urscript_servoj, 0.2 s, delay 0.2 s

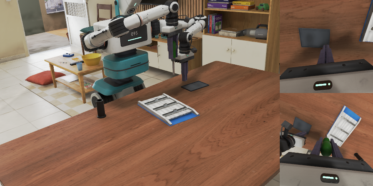R joints 111 4 -84 79 -71 101 -114, 420 42 257, 1 0 -100, 21 -98 0, 35. L joints 92 57 -98 129 87 -83 -105, 347 208 58, 1 -2 -100, 5 -100 2, 2. Torso joints 276. Base. Camera 1553 -1097 722, -73 57 -39, 64 77 -7
servoj([1.9328, 0.0639, -1.4648, 1.3725, -1.2385, 1.7590, -1.9924]) # right
rq_move(186) # right
servoj([1.6119, 1.0005, -1.7099, 2.2548, 1.5243, -1.4524, -1.8394]) # left
rq_move(252) # left
set_torso([0.276])
set_base([0.000, 0.000, 0.0000])

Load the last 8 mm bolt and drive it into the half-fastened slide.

servoj([1.8769, -0.0061, -1.5049, 1.3528, -1.2883, 1.6915, -1.9650]) # right
rq_move(255) # right
servoj([1.5663, 1.0919, -1.6570, 2.2582, 1.5473, -1.3495, -1.4446]) # left
rq_move(255) # left
set_torso([0.283])
set_base([0.000, 0.000, -0.0001])
